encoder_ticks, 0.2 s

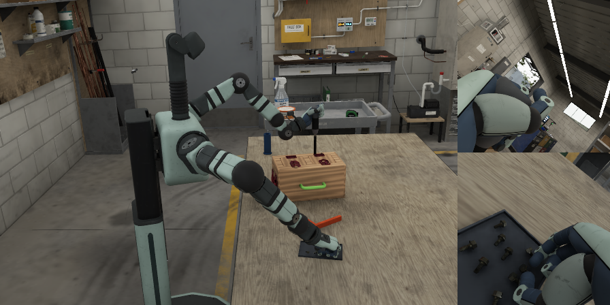R joints 119 72 14 107 -1 20 -50, 472 -389 4, 15 26 -95, 95 -30 6, 2, tips 14 29 90, 15 51 91, 6 37 63, -8 34 55. L joints 123 3 14 89 7 80 80, 701 135 368, 76 -58 30, -51 -82 -26, 0, tips 33 -53 86, 17 -31 67, 4 -27 63, -8 -24 58. Torso joints 693. Base. Camera -135 -1635 892, 20 92 -34, 97 -23 -5
3399,2873,2209,3264,2039,2273,1478,2,14,29,90,15,51,91,6,37,63,-8,34,55,3445,2080,2209,3061,2129,2956,2959,0,33,-53,86,17,-31,67,4,-27,63,-8,-24,58,693,0,0,2048

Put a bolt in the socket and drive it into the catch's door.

3373,2864,2214,3256,2014,2277,1477,2,14,29,90,15,51,91,6,37,63,-8,34,56,3469,2083,2210,3071,2129,2947,2955,0,28,-63,80,17,-37,43,5,-38,43,-7,-37,42,693,0,0,2048
